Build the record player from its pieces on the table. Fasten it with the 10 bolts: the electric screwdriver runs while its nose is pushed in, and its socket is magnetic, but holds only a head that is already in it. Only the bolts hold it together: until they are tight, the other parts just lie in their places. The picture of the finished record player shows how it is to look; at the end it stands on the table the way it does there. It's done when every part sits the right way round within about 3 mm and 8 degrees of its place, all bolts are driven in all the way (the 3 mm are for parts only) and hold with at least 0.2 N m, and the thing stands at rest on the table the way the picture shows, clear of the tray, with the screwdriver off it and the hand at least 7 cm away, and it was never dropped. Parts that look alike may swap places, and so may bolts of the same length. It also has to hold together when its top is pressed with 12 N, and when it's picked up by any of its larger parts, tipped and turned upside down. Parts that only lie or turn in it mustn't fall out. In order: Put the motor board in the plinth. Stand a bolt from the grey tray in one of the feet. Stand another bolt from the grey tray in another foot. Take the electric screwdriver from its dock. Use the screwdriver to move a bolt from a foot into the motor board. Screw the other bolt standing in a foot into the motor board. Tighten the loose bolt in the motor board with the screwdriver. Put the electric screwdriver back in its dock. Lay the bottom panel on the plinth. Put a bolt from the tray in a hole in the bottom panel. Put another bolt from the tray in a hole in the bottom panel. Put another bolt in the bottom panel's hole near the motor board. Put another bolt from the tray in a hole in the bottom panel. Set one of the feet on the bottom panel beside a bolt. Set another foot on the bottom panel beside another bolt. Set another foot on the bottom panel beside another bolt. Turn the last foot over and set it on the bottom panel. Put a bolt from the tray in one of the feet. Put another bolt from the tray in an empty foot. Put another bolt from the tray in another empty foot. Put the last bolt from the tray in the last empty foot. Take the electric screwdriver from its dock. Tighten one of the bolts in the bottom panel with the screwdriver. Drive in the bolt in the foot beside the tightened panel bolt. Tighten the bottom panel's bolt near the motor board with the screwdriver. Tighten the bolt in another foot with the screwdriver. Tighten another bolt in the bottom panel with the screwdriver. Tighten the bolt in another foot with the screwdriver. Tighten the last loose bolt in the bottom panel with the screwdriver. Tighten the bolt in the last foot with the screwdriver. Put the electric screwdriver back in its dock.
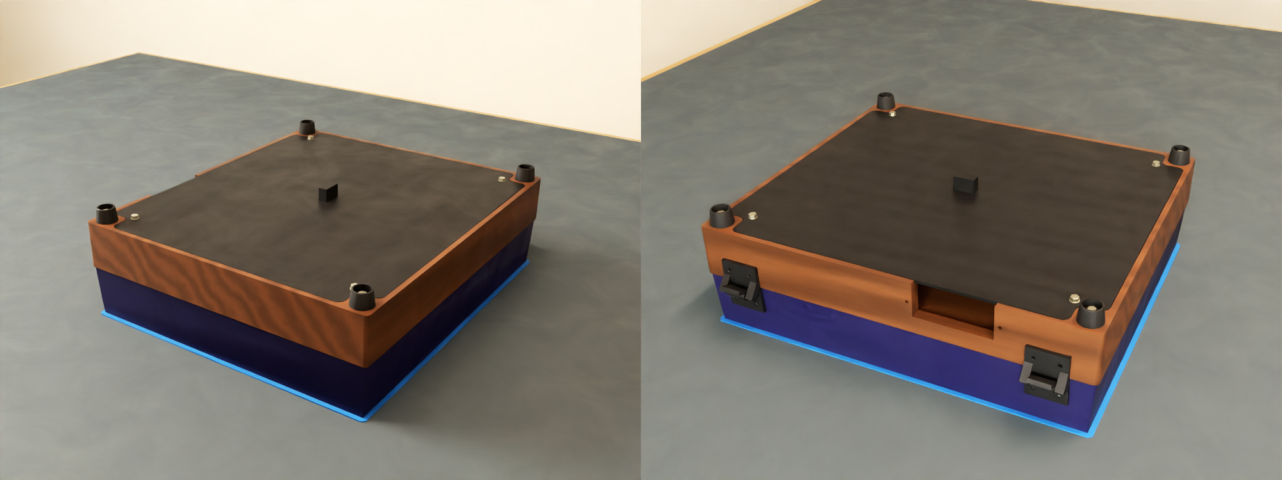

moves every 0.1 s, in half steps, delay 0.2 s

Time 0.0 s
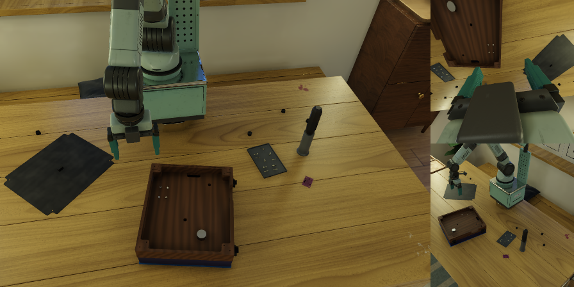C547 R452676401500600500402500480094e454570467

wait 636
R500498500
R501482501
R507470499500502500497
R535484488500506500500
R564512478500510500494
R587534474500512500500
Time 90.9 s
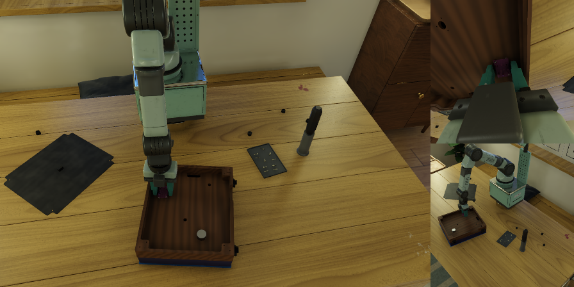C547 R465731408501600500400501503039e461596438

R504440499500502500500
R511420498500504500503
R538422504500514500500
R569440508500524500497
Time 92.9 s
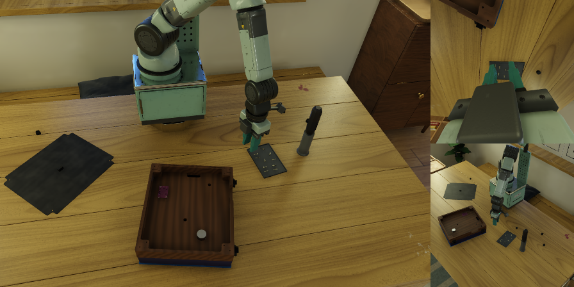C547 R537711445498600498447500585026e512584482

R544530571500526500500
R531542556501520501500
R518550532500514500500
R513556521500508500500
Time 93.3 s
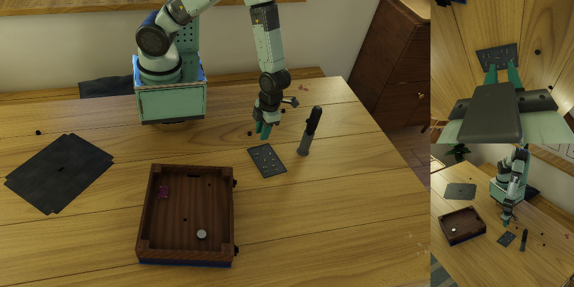C547 R548715460497600498466500594026e520587495

R508558512500504500500
R502556506
R501558504
R503560500
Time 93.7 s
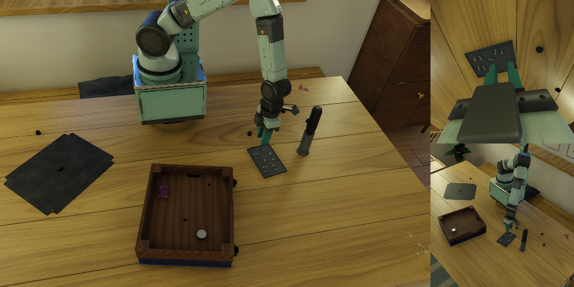C547 R550726464496600499471500596026e527595496

R503552500
R501542499
R500526500
hold
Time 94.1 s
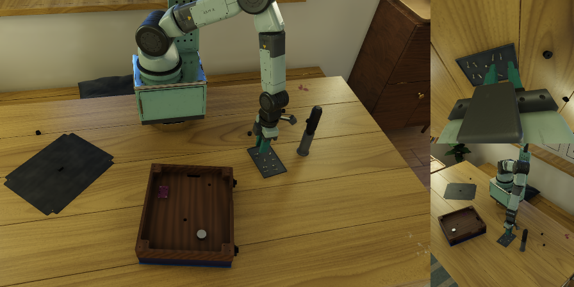C547 R551738465496600499471500596026e532604492

hold
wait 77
R500502500500500500485
R500506500
R500508500500502500500
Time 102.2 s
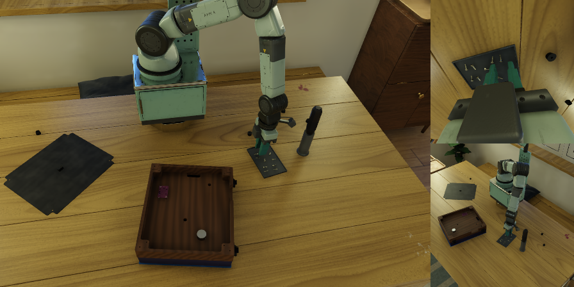C547 R551740465496600499471500596026e533606490

R499510499
R499510499
R499510499
R500508500
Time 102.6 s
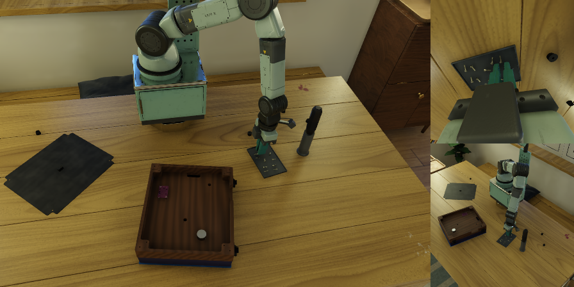C547 R551741464497600499472500596011e533607490

R500506500
R500506500
R500506500
hold
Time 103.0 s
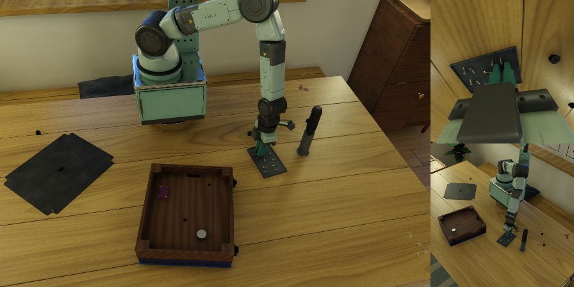C547 R551743464496600499472500596011e534609489

R500504500
R500504500
R499504501
R500500500
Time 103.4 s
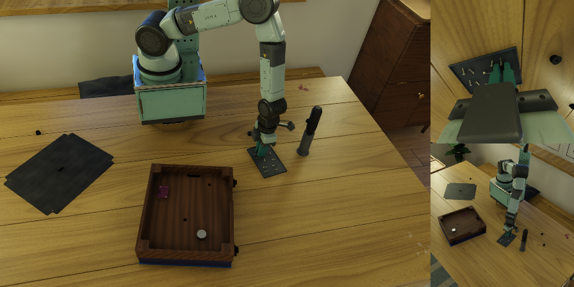C547 R551744464497600499472500596011e534609489

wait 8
R500500500500500500490
hold
hold
hold
hold
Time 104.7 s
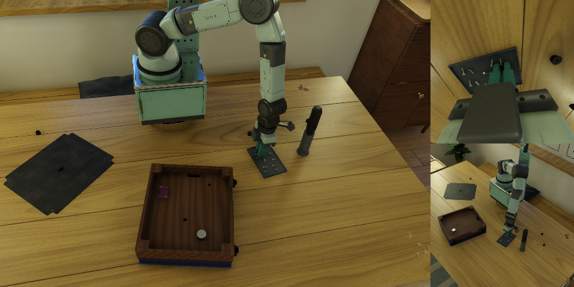C547 R551744464496600499472500596007e534609489

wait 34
Re495498488
R499500501
R500494500e491490487
R500476500
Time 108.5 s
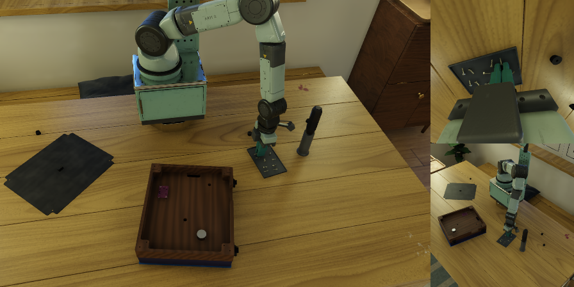C547 R551744464496600499472500596006e534609488

R500452500
R500426503
R501406501
R501396501
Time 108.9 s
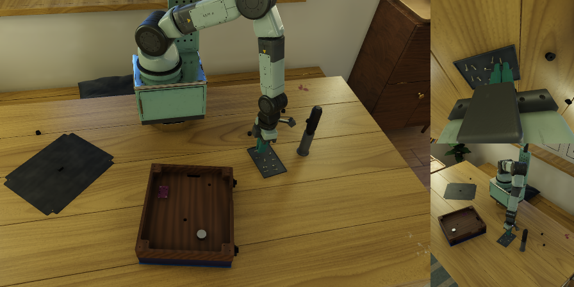C547 R551737465497600499472500596006e531605488

R501394501
R501392501
R503392500
R503392500500500500500
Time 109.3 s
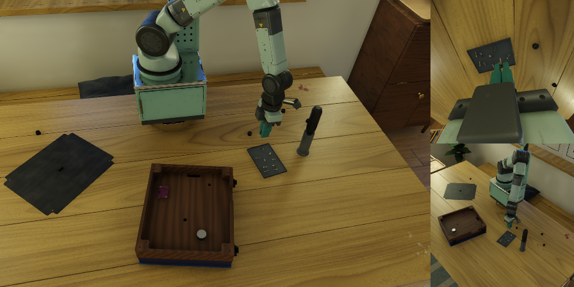C547 R551716465497600499472500596006e523590495

R507394502500498497500
R515392505502498493500
R526396509505496488500
R536402514508494479500
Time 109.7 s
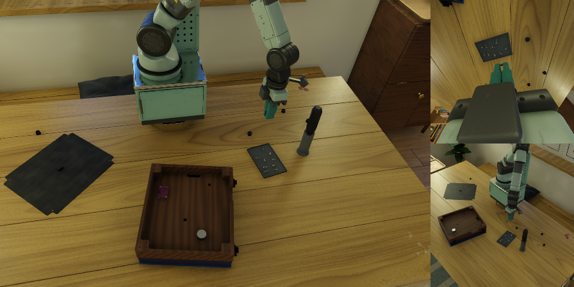C547 R552694465499600499471501596006e511578502

R550406523510492472500
R565416534514490464500
R578428546518488454500
R587446556521488449500
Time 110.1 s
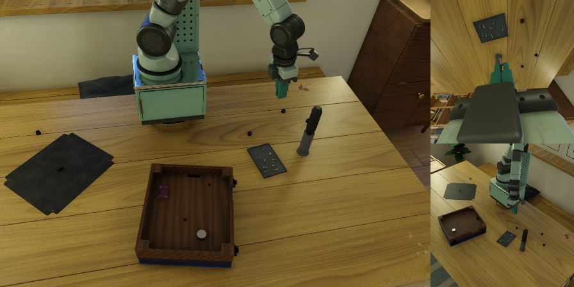C547 R560673469514599505467500594006e498569504

R591462566524486446500
R593474575526486442500
R589488579527486444500
R586502582529486445500
